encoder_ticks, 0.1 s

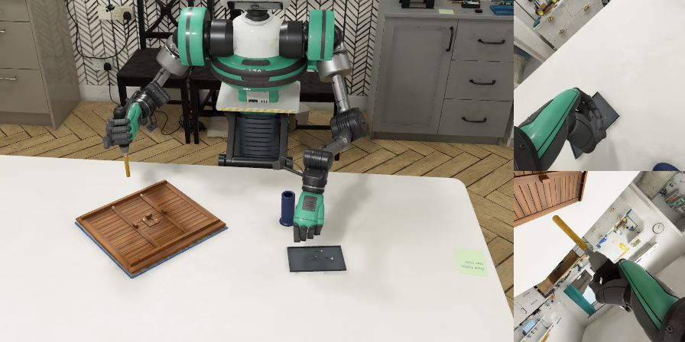R joints 18 37 -7 128 -14 -70 -53, 548 -382 284, 48 -87 -4, 85 48 -24, 0, tips 36 65 102, 20 37 70, 5 35 70, -9 29 69, -21 28 68. L joints 46 18 -26 77 28 -76 15, 626 162 43, -14 -6 -99, -98 12 14, 0, tips 18 -39 106, 19 -52 108, 7 -45 63, -11 -42 57, -22 -41 52. Torso joints 232. Base. Camera 1855 156 1027, -84 -7 -53, -9 100 0
2252,2464,1974,3505,1888,1249,1449,0,36,65,102,20,37,70,5,35,70,-9,29,69,-21,28,68,2576,2256,1750,2921,2367,1181,2218,0,18,-39,106,19,-52,108,7,-45,63,-11,-42,57,-22,-41,52,232,0,0,2048

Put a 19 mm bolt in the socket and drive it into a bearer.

2254,2464,1975,3506,1892,1245,1448,0,34,71,98,20,45,53,5,44,53,-10,41,47,-23,40,45,2585,2253,1755,2911,2346,1160,2260,0,18,-43,105,20,-48,106,7,-45,63,-11,-42,57,-21,-41,52,232,0,0,2048
